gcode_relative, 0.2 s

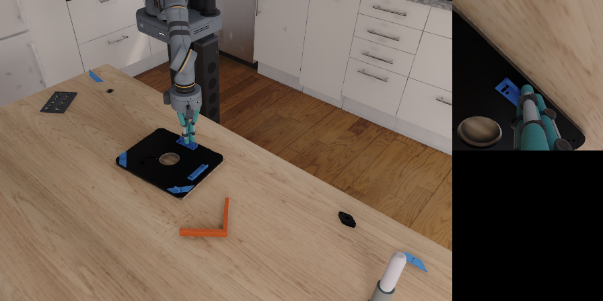R 412 517 797, 1 0 -100, -99 -12 -2, 7. Base. Camera 1128 1351 1651, -57 -52 -64, -67 74 0

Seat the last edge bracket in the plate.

G91 G1 X0.0 Y0.4 Z-1.5 A0.0 B0.0 C0.0 S4.6
